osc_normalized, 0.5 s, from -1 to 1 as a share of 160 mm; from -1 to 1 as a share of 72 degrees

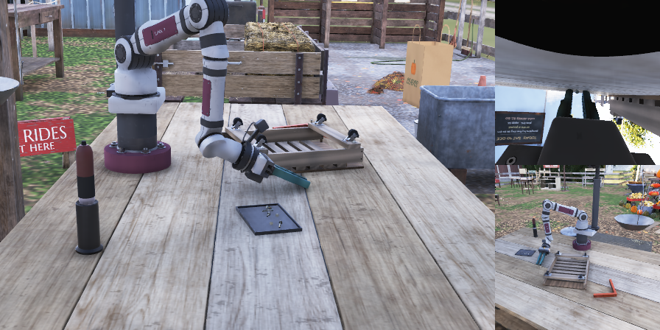R 413 -163 13, 88 20 -43, -23 97 0, 15. Camera 271 -1607 475, 1 96 -28, 100 0 2

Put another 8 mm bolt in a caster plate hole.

[0.000, 0.000, 0.000, 0.000, 0.000, 0.000, 0.85]
